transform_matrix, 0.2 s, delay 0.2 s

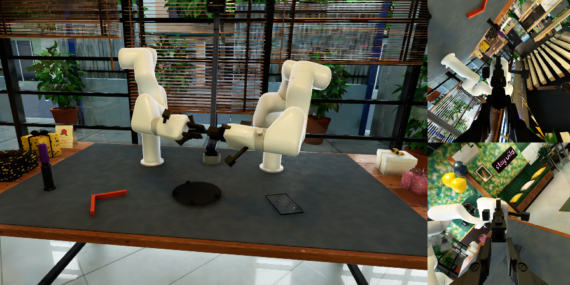R 492 -6 300, 34 94 0, 67 -24 -70, 25. L 517 64 301, -34 -94 0, 66 -24 71, 20. Camera 1378 136 528, -95 -9 -29, -10 100 2
right matrix: 0.661 0.668 0.341 0.492 -0.241 -0.241 0.940 -0.006 0.710 -0.704 0.002 0.300; gripper: 0.025
left matrix: 0.669 0.663 -0.337 0.517 -0.238 -0.239 -0.941 0.064 -0.705 0.710 -0.002 0.301; gripper: 0.020

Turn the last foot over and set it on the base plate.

right matrix: 0.661 0.668 0.342 0.495 -0.242 -0.241 0.940 0.000 0.710 -0.704 0.002 0.301
left gripper: 0.000
